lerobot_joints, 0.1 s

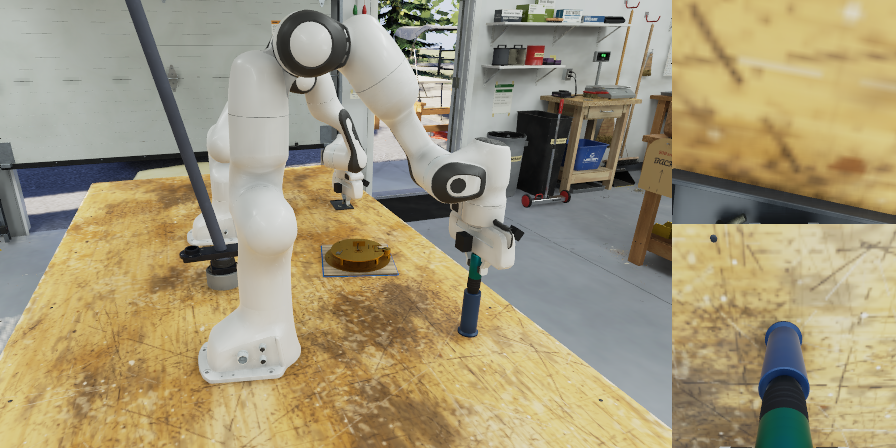R joints 1 2 -10 142 0 36 -8, 531 -432 179, 0 0 -100, -1 -100 0, 30. L joints 4 34 -20 127 30 23 -30, 561 533 19, 0 0 -100, 17 -98 0, 3. Camera -75 -1236 654, 29 88 -37, 95 -32 0
{"right_j1.pos": 1.0, "right_j2.pos": 2.1, "right_j3.pos": -9.6, "right_j4.pos": 141.7, "right_j5.pos": 0.1, "right_j6.pos": 36.1, "right_j7.pos": -8.4, "right_grip.pos": 37, "left_j1.pos": 4.4, "left_j2.pos": 34.2, "left_j3.pos": -20.1, "left_j4.pos": 127.4, "left_j5.pos": 29.9, "left_j6.pos": 22.9, "left_j7.pos": -30.2, "left_grip.pos": 4}

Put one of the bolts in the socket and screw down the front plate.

{"right_j1.pos": 1.0, "right_j2.pos": 2.1, "right_j3.pos": -9.5, "right_j4.pos": 141.6, "right_j5.pos": 0.7, "right_j6.pos": 36.3, "right_j7.pos": -8.9, "right_grip.pos": 1, "left_j1.pos": 5.2, "left_j2.pos": 32.7, "left_j3.pos": -21.1, "left_j4.pos": 128.1, "left_j5.pos": 29.0, "left_j6.pos": 23.8, "left_j7.pos": -29.6, "left_grip.pos": 0}
